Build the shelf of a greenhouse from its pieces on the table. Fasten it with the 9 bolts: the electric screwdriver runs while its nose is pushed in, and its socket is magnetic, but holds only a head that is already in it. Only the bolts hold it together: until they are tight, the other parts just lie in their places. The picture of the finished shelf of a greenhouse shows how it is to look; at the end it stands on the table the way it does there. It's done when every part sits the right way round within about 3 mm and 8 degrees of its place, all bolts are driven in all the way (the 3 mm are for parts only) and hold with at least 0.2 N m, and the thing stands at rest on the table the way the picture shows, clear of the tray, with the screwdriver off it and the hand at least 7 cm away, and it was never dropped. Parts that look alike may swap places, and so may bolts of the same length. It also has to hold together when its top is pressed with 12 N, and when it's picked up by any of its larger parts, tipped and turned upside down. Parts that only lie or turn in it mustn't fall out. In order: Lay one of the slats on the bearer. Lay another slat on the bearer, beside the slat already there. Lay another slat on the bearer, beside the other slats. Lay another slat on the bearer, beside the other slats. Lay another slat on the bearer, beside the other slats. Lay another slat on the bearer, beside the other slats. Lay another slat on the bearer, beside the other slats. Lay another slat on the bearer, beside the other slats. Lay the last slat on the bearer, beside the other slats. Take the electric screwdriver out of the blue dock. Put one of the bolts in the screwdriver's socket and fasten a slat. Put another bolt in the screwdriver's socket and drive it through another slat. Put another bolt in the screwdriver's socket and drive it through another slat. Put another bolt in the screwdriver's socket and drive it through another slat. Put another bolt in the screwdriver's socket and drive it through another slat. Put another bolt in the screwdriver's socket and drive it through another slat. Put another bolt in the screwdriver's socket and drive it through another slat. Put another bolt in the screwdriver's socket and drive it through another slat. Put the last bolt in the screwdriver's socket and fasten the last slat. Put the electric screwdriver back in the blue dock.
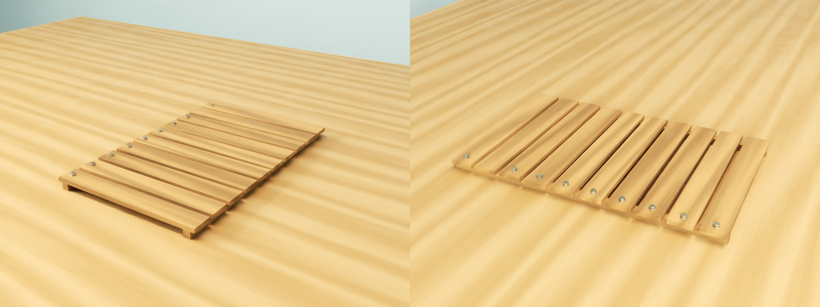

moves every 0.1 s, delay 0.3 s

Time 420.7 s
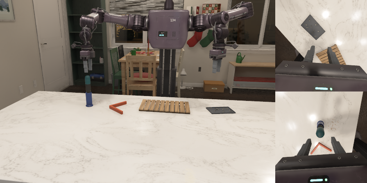C517 R422570582500600500514500599060e427485654 L613565557500600500431500427038e664479609

hold
hold
hold
hold
hold
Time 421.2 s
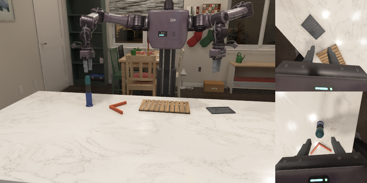C517 R422570582500600500514500599060e427485654 L613565558500600500431499427038e664479609

hold
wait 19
R500501501500500500495
R498510500
R497520499
R497529499
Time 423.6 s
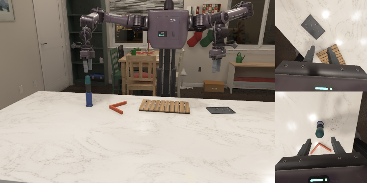C517 R422570582500600500514500599060e427485654 L613565558500600500431499427038e664479609

R498535500499500500495
R500537500
R500534501499500500496
R501528501
R502521501
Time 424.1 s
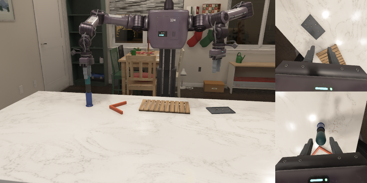C517 R421582581500600500514500599050e428488651 L613565558500600500431499427038e664479609

R502513501
R501506501
R500502501
hold
hold
